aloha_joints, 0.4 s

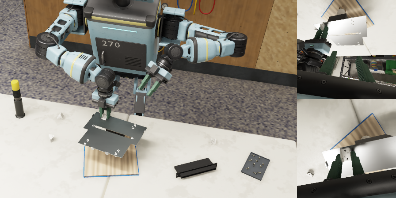R joints 112 9 -102 89 -89 78 -89, 468 11 144, -1 0 -100, 21 98 0, 22. L joints 126 70 -99 138 -108 51 -143, 448 187 305, 54 -45 -71, 64 77 0, 48. Torso joints 446. Base. Camera 1799 350 1291, -79 -9 -60, -16 98 7
[2.199, 1.217, -1.721, 2.403, -1.890, 0.889, -2.503, 0.43, 1.953, 0.166, -1.778, 1.549, -1.559, 1.366, -1.559, 0.20, 0.446, 0.000, 0.000, 0.000]

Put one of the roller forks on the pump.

[2.200, 1.215, -1.721, 2.403, -1.890, 0.891, -2.502, 0.43, 1.952, 0.166, -1.779, 1.549, -1.560, 1.364, -1.558, 0.34, 0.446, 0.000, 0.000, 0.000]
